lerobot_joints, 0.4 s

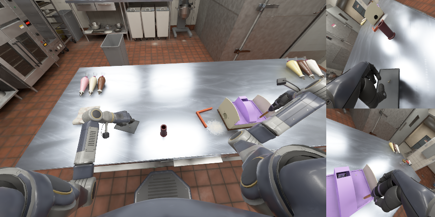R joints 45 47 14 81 -4 -89 -10, 420 -642 212, 2 -1 -100, 64 -76 2, 27, tips 16 27 123, 24 69 125, 6 69 124, -10 43 56, -22 41 51. L joints 59 21 -56 90 51 -81 -76, 467 201 37, 18 4 -98, -31 95 -2, 3, tips 18 -34 106, 18 -61 108, 7 -43 74, -10 -40 66, -21 -39 60. Torso joints 583. Base. Camera 107 -7 675, 59 -4 -80, -7 -100 0
{"right_j1.pos": 45.5, "right_j2.pos": 47.1, "right_j3.pos": 14.5, "right_j4.pos": 80.8, "right_j5.pos": -4.3, "right_j6.pos": -88.6, "right_j7.pos": -10.5, "right_grip.pos": 28, "right_thumb_x.pos": 16.0, "right_thumb_y.pos": 27.0, "right_thumb_z.pos": 123.4, "right_index_x.pos": 23.8, "right_index_y.pos": 69.2, "right_index_z.pos": 124.9, "right_middle_x.pos": 6.2, "right_middle_y.pos": 68.9, "right_middle_z.pos": 123.8, "right_ring_x.pos": -10.0, "right_ring_y.pos": 42.9, "right_ring_z.pos": 55.9, "right_little_x.pos": -21.7, "right_little_y.pos": 41.5, "right_little_z.pos": 51.1, "left_j1.pos": 59.5, "left_j2.pos": 21.3, "left_j3.pos": -55.8, "left_j4.pos": 90.5, "left_j5.pos": 51.3, "left_j6.pos": -81.4, "left_j7.pos": -75.7, "left_grip.pos": 3, "left_thumb_x.pos": 17.5, "left_thumb_y.pos": -33.9, "left_thumb_z.pos": 106.2, "left_index_x.pos": 18.1, "left_index_y.pos": -60.5, "left_index_z.pos": 107.7, "left_middle_x.pos": 6.5, "left_middle_y.pos": -43.3, "left_middle_z.pos": 73.9, "left_ring_x.pos": -9.6, "left_ring_y.pos": -40.4, "left_ring_z.pos": 65.6, "left_little_x.pos": -21.3, "left_little_y.pos": -38.7, "left_little_z.pos": 59.9, "t1.pos": 582.5, "forward.pos": 0.0, "left.pos": 0.0, "turn_left.pos": 0.0}

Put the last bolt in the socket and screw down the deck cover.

{"right_j1.pos": 45.5, "right_j2.pos": 47.1, "right_j3.pos": 14.5, "right_j4.pos": 80.9, "right_j5.pos": -4.3, "right_j6.pos": -88.7, "right_j7.pos": -10.5, "right_grip.pos": 12, "right_thumb_x.pos": 19.0, "right_thumb_y.pos": 56.1, "right_thumb_z.pos": 112.4, "right_index_x.pos": 21.4, "right_index_y.pos": 54.3, "right_index_z.pos": 120.6, "right_middle_x.pos": 5.6, "right_middle_y.pos": 54.8, "right_middle_z.pos": 118.4, "right_ring_x.pos": -10.1, "right_ring_y.pos": 42.8, "right_ring_z.pos": 55.7, "right_little_x.pos": -21.0, "right_little_y.pos": 40.7, "right_little_z.pos": 51.8, "left_j1.pos": 60.9, "left_j2.pos": 18.0, "left_j3.pos": -56.0, "left_j4.pos": 91.9, "left_j5.pos": 47.9, "left_j6.pos": -79.6, "left_j7.pos": -74.4, "left_grip.pos": 3, "left_thumb_x.pos": 17.6, "left_thumb_y.pos": -34.0, "left_thumb_z.pos": 106.2, "left_index_x.pos": 18.1, "left_index_y.pos": -60.4, "left_index_z.pos": 107.6, "left_middle_x.pos": 6.5, "left_middle_y.pos": -43.4, "left_middle_z.pos": 73.4, "left_ring_x.pos": -9.6, "left_ring_y.pos": -40.5, "left_ring_z.pos": 65.6, "left_little_x.pos": -21.2, "left_little_y.pos": -38.6, "left_little_z.pos": 59.9, "t1.pos": 582.6, "forward.pos": 0.0, "left.pos": -0.2, "turn_left.pos": 0.0}
